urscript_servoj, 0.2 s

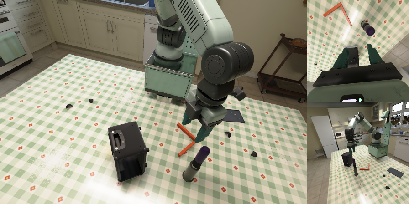R joints 13 40 50 97 144 -60 -82, 465 147 285, 1 -2 -100, 75 66 0, 56. Camera 764 76 651, -70 -14 -70, -28 95 9
servoj([0.2194, 0.6931, 0.8671, 1.6985, 2.5157, -1.0433, -1.4297])
rq_move(102)

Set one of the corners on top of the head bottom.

servoj([0.1300, 0.6821, 0.8727, 1.7489, 2.5025, -1.0051, -1.3211])
rq_move(113)
